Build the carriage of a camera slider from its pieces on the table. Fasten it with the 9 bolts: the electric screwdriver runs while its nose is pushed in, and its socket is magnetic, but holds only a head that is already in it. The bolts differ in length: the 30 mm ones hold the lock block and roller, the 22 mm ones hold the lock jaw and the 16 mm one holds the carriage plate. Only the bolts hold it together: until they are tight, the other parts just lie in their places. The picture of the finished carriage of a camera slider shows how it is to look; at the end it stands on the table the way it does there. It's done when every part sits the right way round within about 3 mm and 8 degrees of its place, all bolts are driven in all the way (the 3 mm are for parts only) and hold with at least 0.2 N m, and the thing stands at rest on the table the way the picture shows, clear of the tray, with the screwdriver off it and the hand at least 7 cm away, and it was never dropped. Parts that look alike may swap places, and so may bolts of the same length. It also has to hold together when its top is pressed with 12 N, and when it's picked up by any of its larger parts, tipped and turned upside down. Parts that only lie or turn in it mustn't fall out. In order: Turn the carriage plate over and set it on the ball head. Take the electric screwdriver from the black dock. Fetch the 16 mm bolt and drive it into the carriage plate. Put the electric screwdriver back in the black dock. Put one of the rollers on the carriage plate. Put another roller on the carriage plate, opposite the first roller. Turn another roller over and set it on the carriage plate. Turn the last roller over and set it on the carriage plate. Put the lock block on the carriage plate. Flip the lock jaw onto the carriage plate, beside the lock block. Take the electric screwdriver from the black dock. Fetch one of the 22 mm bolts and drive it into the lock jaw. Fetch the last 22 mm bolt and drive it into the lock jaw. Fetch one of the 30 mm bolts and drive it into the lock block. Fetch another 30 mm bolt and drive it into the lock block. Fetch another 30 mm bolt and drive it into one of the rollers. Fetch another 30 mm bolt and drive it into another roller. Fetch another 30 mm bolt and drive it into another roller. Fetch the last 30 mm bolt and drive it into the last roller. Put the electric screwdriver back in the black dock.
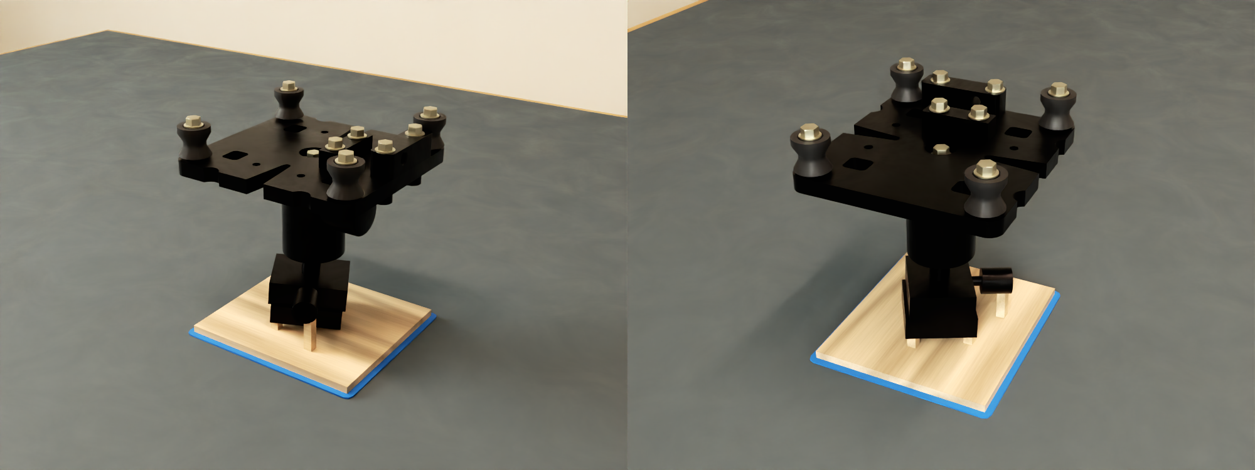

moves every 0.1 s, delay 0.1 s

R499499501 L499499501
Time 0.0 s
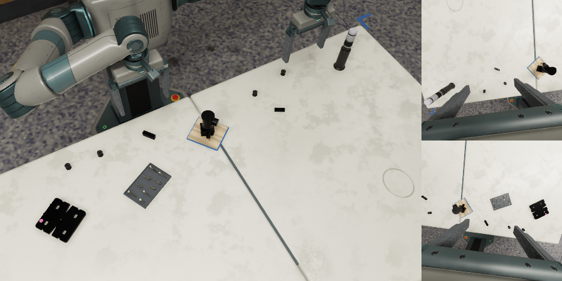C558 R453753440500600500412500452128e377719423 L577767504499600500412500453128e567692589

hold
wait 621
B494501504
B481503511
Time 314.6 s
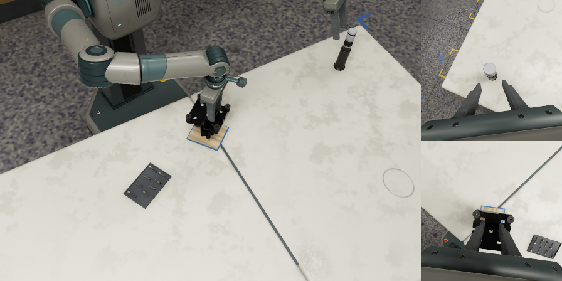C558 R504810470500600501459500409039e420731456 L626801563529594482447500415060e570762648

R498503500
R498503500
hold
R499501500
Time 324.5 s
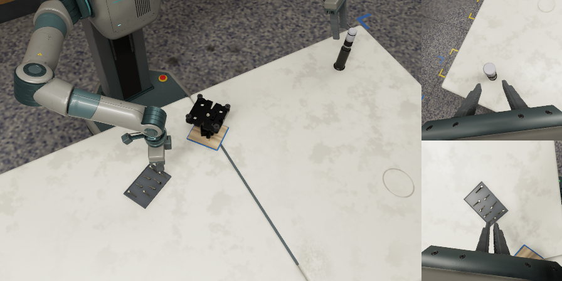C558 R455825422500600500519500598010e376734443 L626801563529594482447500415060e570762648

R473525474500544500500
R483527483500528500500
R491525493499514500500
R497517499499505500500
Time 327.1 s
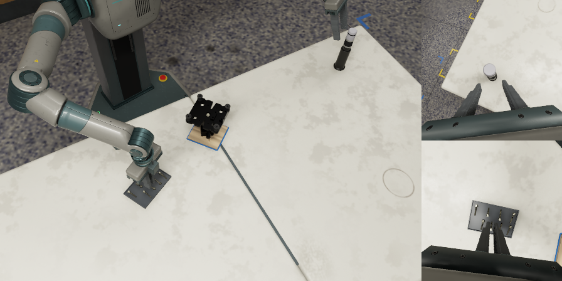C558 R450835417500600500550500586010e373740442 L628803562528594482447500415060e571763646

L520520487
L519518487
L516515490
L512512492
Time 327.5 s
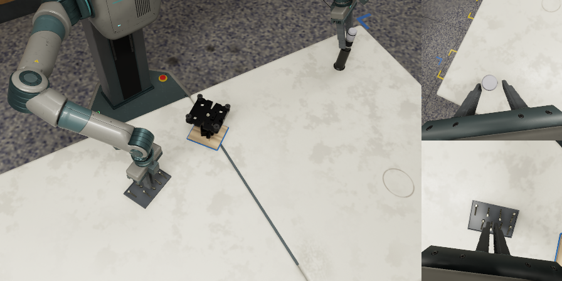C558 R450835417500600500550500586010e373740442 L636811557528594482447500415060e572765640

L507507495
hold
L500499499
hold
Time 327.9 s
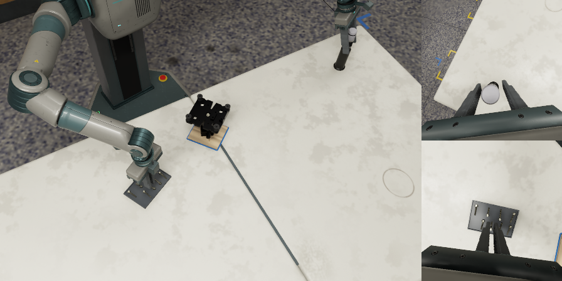C558 R450835417500600500550500586010e373740442 L638813555528594483447500415060e572766638

L499498501500500500460
L499498500500500500460
L499498500500500500460
L499498500500500500485
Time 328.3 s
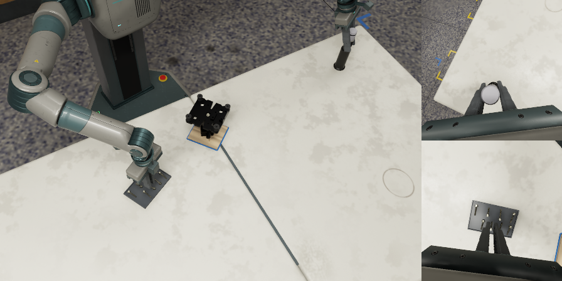C558 R450835417500600500550500586010e373740442 L638813555528594483447500415033e572766638

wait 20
R499500500
R499503500500499500500
R500507500
R501510499
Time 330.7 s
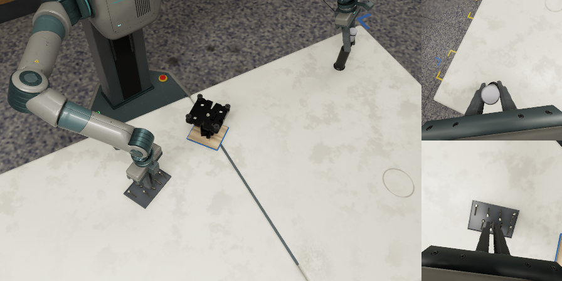C558 R450837417500600500550500587010e373740442 L638813555528594483447500415033e572766637

R501512499500499500500e508506499
R500512499
R499511501
hold
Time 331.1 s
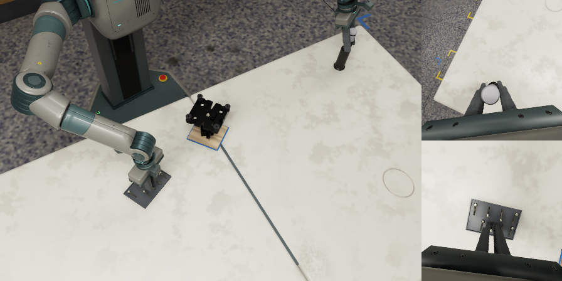C558 R450841416499600500549500587010e375742441 L638813555528594483447500415033e572766637

R499503500
hold
R499500500500500499490
hold
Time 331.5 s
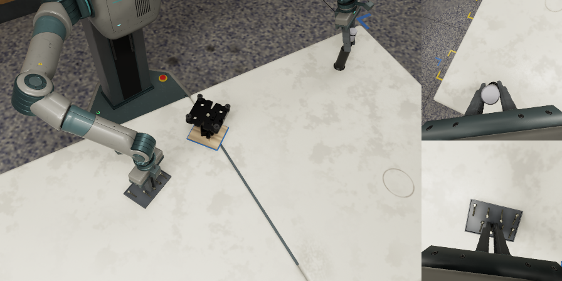C558 R450841416500600500549500587004e375742441 L638813555528594483447500415033e572766638

hold
hold
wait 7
R499497501 L499495500
R499490501 L499487500
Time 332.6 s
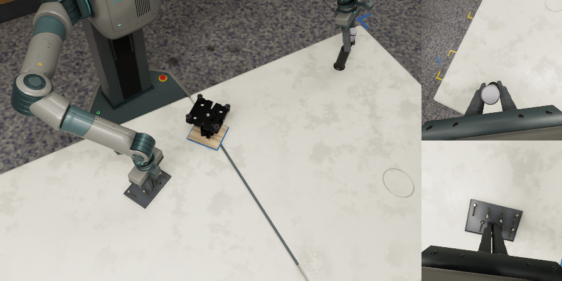C558 R450841416500600500549500587004e374742441 L638813555528594483447500415033e572766637

R500480502500499500500 L499476499
R502469503500497499500 L498462500
R508463506502492496500 L498454500
R520461511504481489500 L498450501
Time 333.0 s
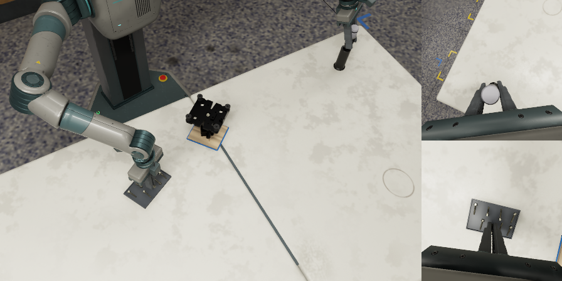C558 R452833417501600500546499589004e373739442 L638803555528594482447500415033e573763636

R532463517506471482500 L497449500
R540466522507465478500e491509498 L497449500
R542467524507463475500 L491453494499502500500
R543467525505463473500 L478464483497505502500
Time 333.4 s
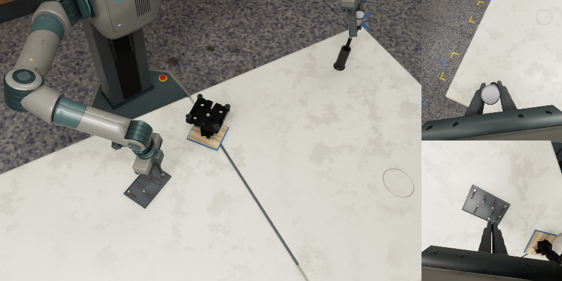C558 R464821424521597512508486599004e369740441 L637786555528594482446500416033e573756632

R542467525503463472500 L462477470496509503500
R542467525501464470500 L451486461495512504500
R541467524499466470500 L446491458494513505500
R539467523499469471500 L445494458494513506500
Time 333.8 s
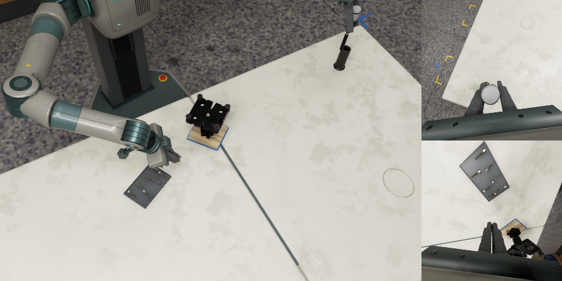C558 R477811431541587527467487593004e368748440 L626780545523594475438494421033e574755629

R533469522498475477500 L445495458493514506500
R524474517499485485500e514507499 L444496458494514506500
R515481512 L444497458494514506500
L443496458494514506500
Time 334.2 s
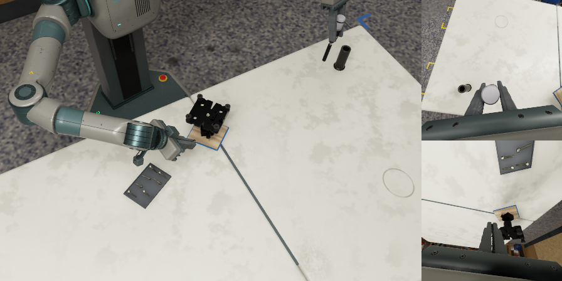C558 R488800439553576539441500581004e372751440 L605779528511593465426484434033e574757624

L444494458493514506500
L444494458493513506500
L444495458493513506500
L445495458494513505500
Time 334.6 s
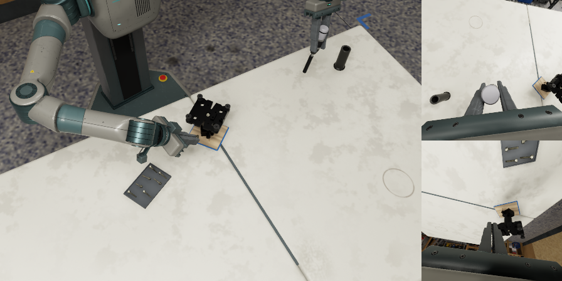C558 R489799439553575539441500581004e372751440 L589778515500591458419475447033e574759616

L446494458493514505500
L446493457492513504500
L446493457491513504500
L445493458490512503500
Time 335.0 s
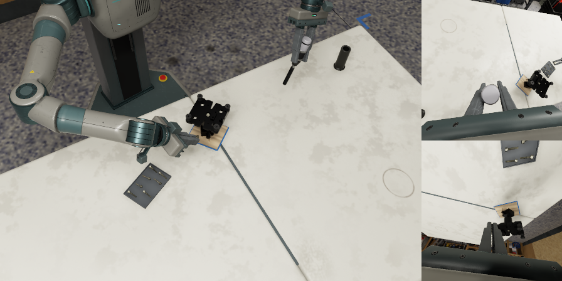C558 R489800439553575539441500581004e372751440 L571777500488587451414467462033e574761606

L445493458490512503500e495509471
L444493458489511503500
L443493458489511503500
L444491459489511503500
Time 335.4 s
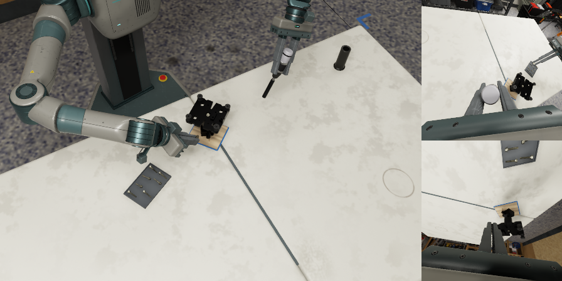C558 R489800439553575539441500581004e372751440 L552775485478580444411460479033e572764596

L444491459489512503500
L445491460489512503500
L445493459489512503500
L446493460489511503500
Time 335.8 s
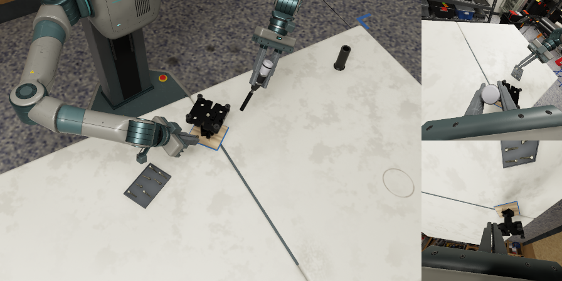C558 R489800439553575539441500581004e372751440 L533773471467572438410456497033e568768583

L446493460490511503500
L446492461490511503500
L449493464490510503500
L460494472492508502500
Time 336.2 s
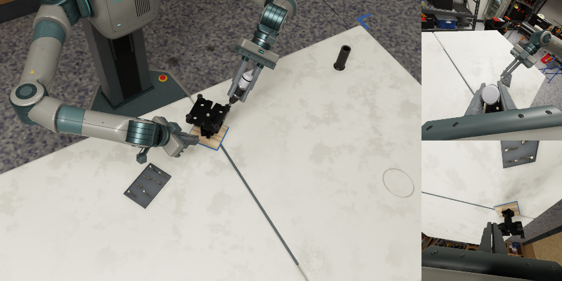C558 R489800439553575539441500581004e372751440 L513771455455562436413453516033e562772570

L474495483494505502500
L488495493497503501500
hold
hold
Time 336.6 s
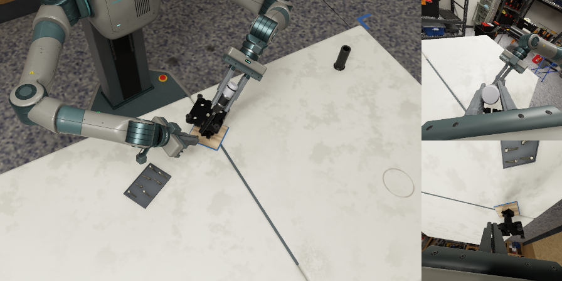C558 R489800439553575539441500581004e372751440 L506770450451558435415453523033e559774565

L499498501
hold
hold
hold
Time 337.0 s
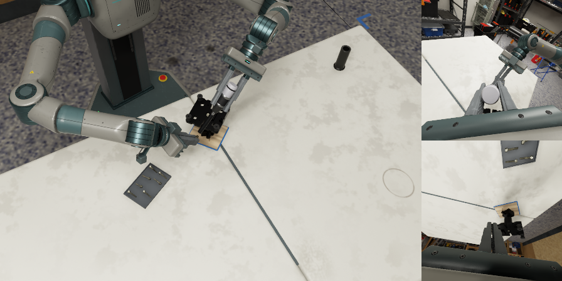C558 R489800439553575539441500581004e372751440 L506770450451558435415453523033e559774565

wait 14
R501495503
R502491505
R503490506
R502492505
R503493504 L500499502503495502500
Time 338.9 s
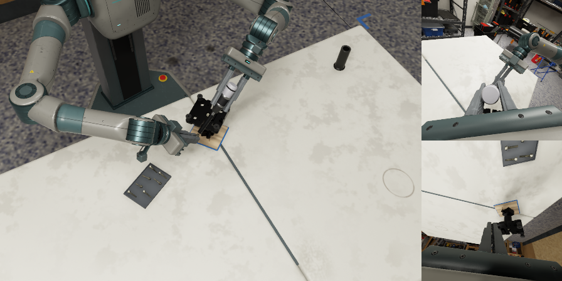C558 R489797440553575539441500581004e372750440 L506770450451558435415453523033e559774565

R504492504 L501499501507489505500
L501499501511484508500
L501500501513482509500
R501496503 L501502501513481509500
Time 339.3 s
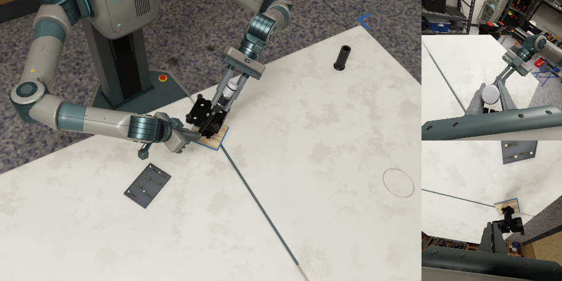C558 R490796441553576539441500581004e373749440 L507769450456561434416447508033e560771565

L500502501513481509500
L500502501513481509500
L500502501513481509500
L500502501513481509500
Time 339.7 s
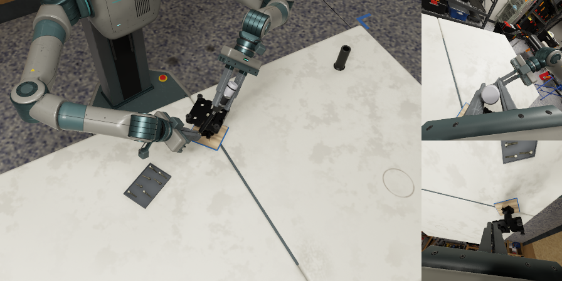C558 R490796441553576539441500581004e373749440 L508770450463566435423439481033e559766563

L500503501513481510500
L500503501513481510500
L500502501513481509500
L500502502513481509500
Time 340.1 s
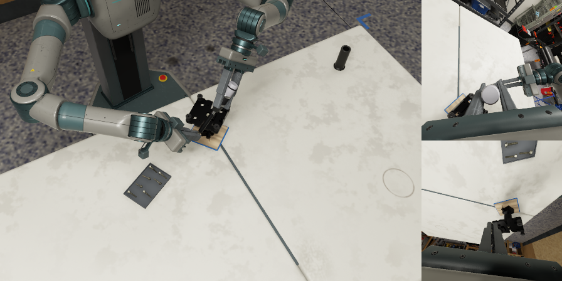C558 R490796441553576538441500581004e373749440 L508771450471573438440436452033e558762560

L500502502513480509500
L500502502513480509500
L500503502513481509500
L500502502513481509500
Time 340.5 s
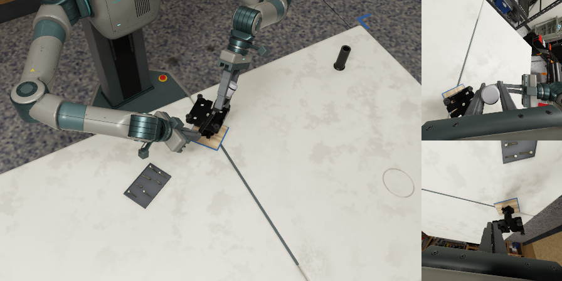C558 R490796441553576538441500581004e373749440 L509771450476579444460440431033e555758557

L500503502512481509500
L500502502509486506500
L499501501505492503500
L499501501502497501500
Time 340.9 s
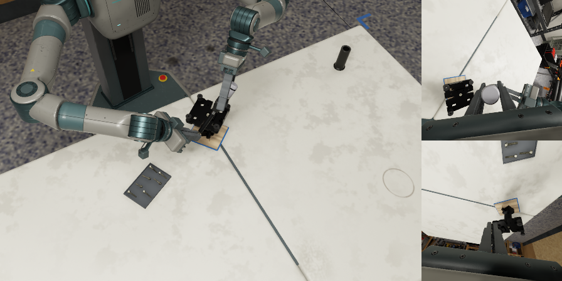C558 R490796441553576538441500581004e373749440 L509771451478584450478445419033e553755554

hold
hold
Re510548498 Le500498500
hold
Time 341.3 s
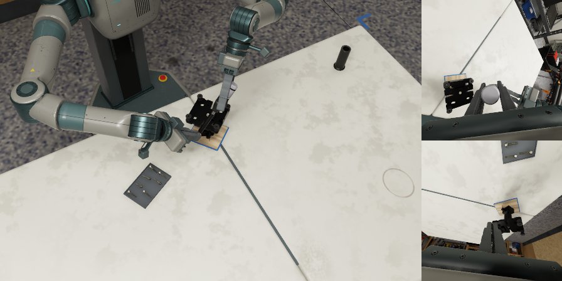C558 R490796441553576538441500581004e374750440 L509771451478584450479446419033e553755554

hold
R500497500501500499500
hold
hold
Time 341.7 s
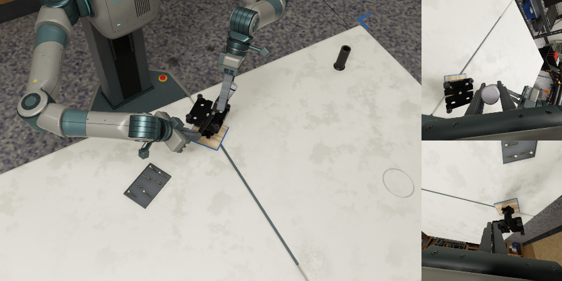C558 R490796441552576539441500581004e375760440 L509772451478584450479446419033e554754555

hold
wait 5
R500497502
R499499501
R497502499
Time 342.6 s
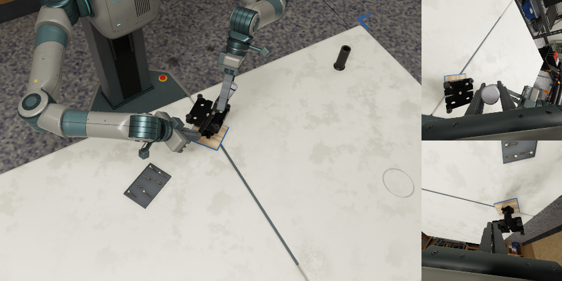C558 R490796441553576539441500580004e375760440 L509772451478584450479446419033e554754555

R495505498
R494506497
R495505498
hold
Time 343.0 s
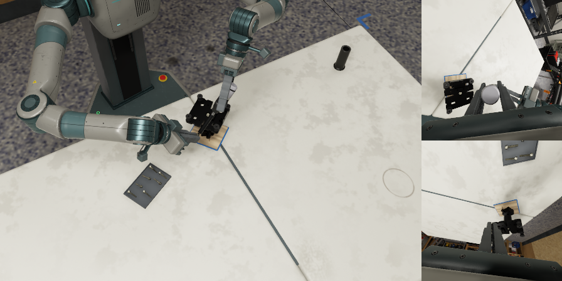C558 R489798439553575539441500580004e373762440 L509772451479584450479446419033e553754554

hold
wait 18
R501498502
R502496503
R504495504
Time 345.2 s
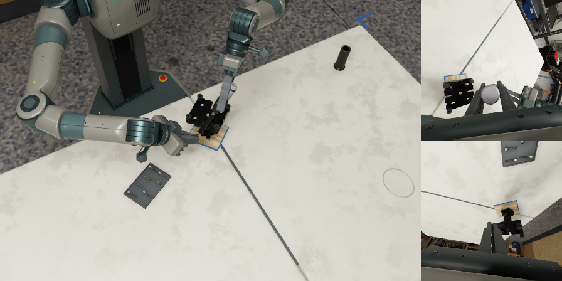C558 R489798439553575539441500580004e374762440 L509772451478584450479446419033e553754554

R503495504
R503496504 L500498502498503499500
R503494504 L500497501494509496500
R504493504 L499497500490514493500
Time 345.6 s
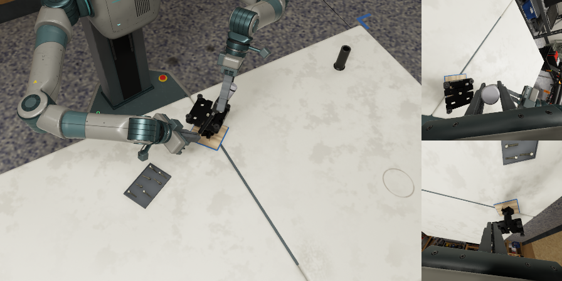C558 R490797440553575539441500580004e375761440 L509772451478583449475445421033e554755555

L499497500488517491500
L498498500487519491500
L498498499487519491500
L497499499487519491500
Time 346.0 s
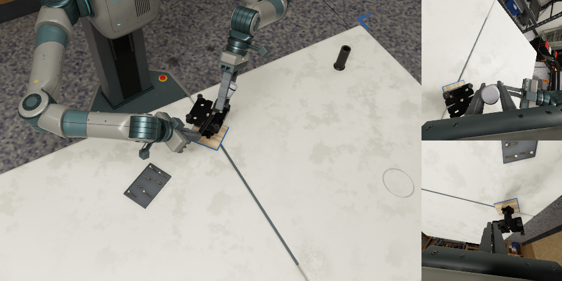C558 R491796441552576539441500580004e375761440 L509771450476578443456438435033e557758559

L497499499487519491500
L497498500487519491500
L497498500487519491500
R501497503 L497498500487519491500
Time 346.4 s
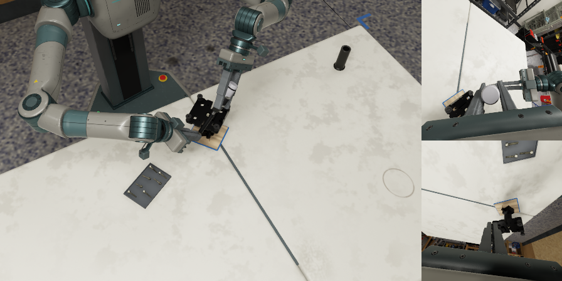C558 R491796441552576539441500580004e375761440 L508771450470571437435436459033e559762562

L497498500487519491500
L498497501487519491500
L497497501487519491500
L497497501487519491500
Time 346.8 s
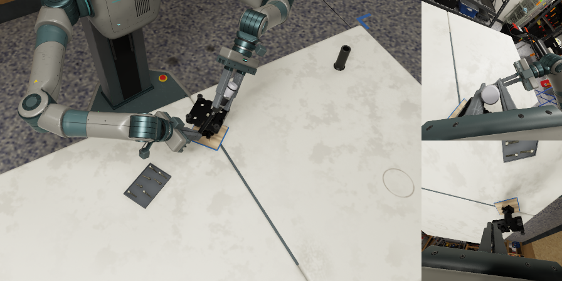C558 R491796441553575539441500580004e375761440 L507770450462565434422440485033e560767564

L497498501487519491500
L497497501487519491500
L497498501487519491500
L497498501489516493500
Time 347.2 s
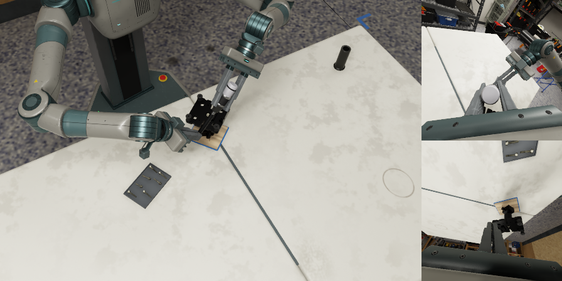C558 R491796441553575539441500580004e375761440 L507770450454560434415449513033e560771565

L498498501493510496500
hold
hold
hold
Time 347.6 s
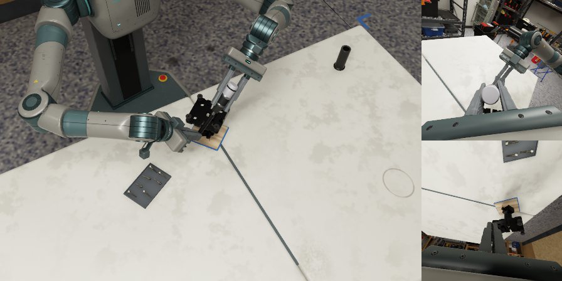C558 R491796441553575539441500580004e375761440 L507770450451558435415453523033e560772565

hold
Re511530502
hold
hold
hold
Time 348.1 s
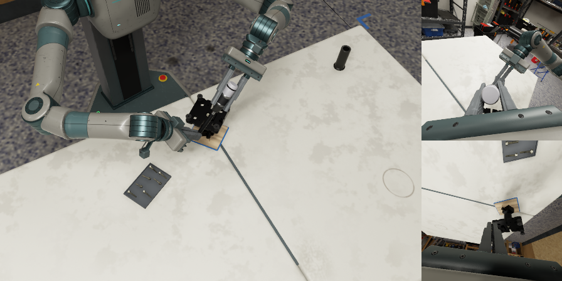C558 R491796441553575539441500580004e377768440 L507770450451558435415453523033e560773565

hold
hold
hold
hold
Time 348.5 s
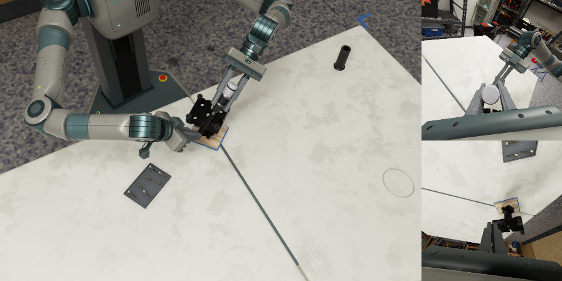C558 R491796441553575539441500581004e377768440 L507770450451558435415453523033e560773565

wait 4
R500499501500500500514
R500499501500500500508
hold
hold
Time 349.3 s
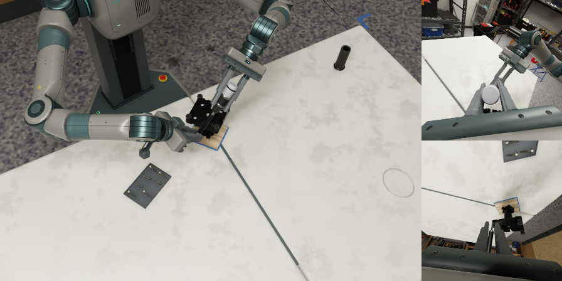C558 R491796441553575539441500580012e377768440 L506770449451558435415453523033e560773565

R499500501
R496504499 L502494505501499500500
R492510496 L506489508502498499500
R482518490500505504500 L506487514508493495500
R471525485501511510500 L503489520515487490500
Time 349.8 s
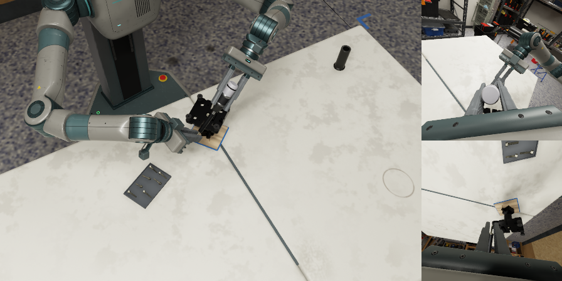C558 R489799439553576539441499581012e375769440 L508768451453560435414453519033e560770566

R458529481502520518500 L499492525521481487500
R449531481502528525500 L497492527523478485500
R443531480502533528500 L497493528523476484500
R442530479501536529503 L498493528523475483500
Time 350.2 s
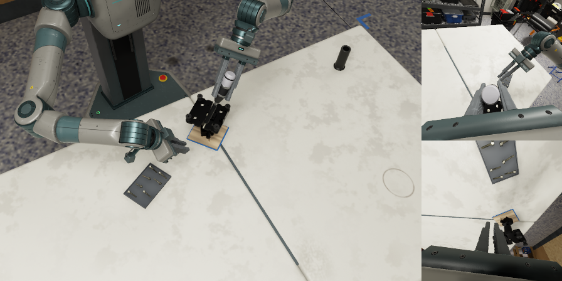C558 R473810433541587527469486594012e366767440 L507766460479581445406468487033e558751562

R441530478499537528500 L499493528522474483500
R441528479497538527497 L498494528520475483500e468446475
R441528480495539526500e487489501 L498503523516480485500e474455483
R441528479494539525500 L499514518511486489500
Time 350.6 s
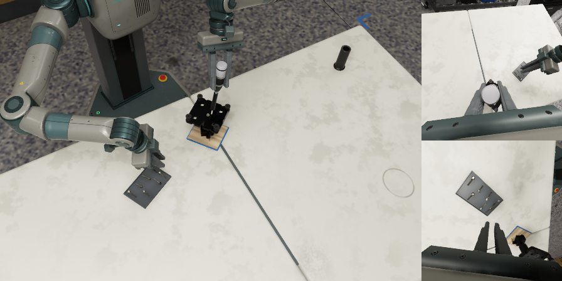C558 R453820425520597511518486597010e358763440 L507765468510593465411493455033e549732554

R451529482494534521500 L500521511506492494500
R463531487495525516500 L502523506
R479529493496515510500 L502516503501499500500
R490524498
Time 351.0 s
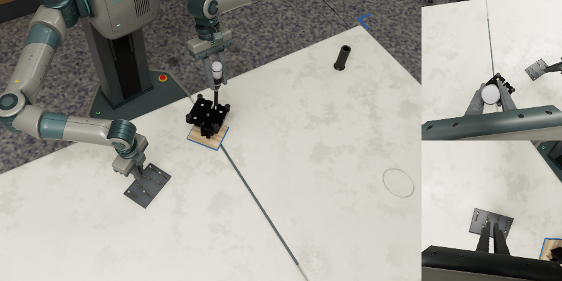C558 R439831419501600501551499586010e356763441 L507773471518594471414500449033e548732553

R496516501 L499500502
hold
hold
hold
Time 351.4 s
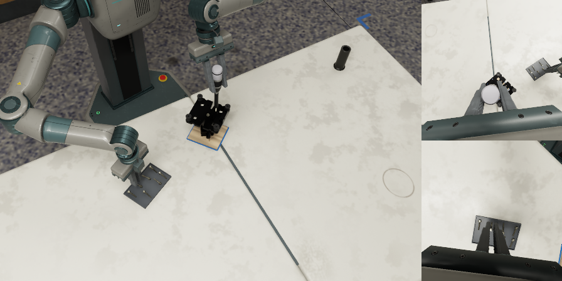C558 R438835419499600500553500585010e356765441 L507773471517594472414500449033e548732553

hold
hold
hold
hold
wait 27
